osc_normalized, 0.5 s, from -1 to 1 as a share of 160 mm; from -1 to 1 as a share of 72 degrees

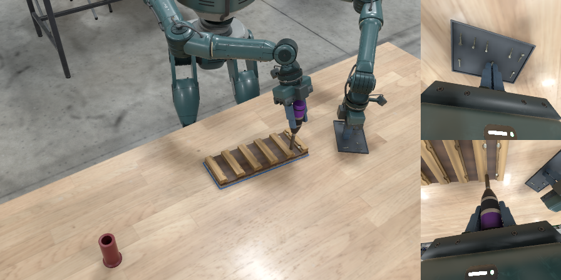R 580 111 151, 36 18 -91, -43 90 0, 36. L 539 316 15, 1 0 -100, 96 -28 1, 2. Base. Camera 1403 -338 949, -70 16 -70, 22 98 1

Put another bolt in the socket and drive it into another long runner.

[0.000, 0.006, -0.022, -0.002, -0.002, 0.001, 1.00, 0.000, 0.000, 0.000, 0.000, 0.000, 0.000, 0.93, 0.000, 0.000, 0.000]
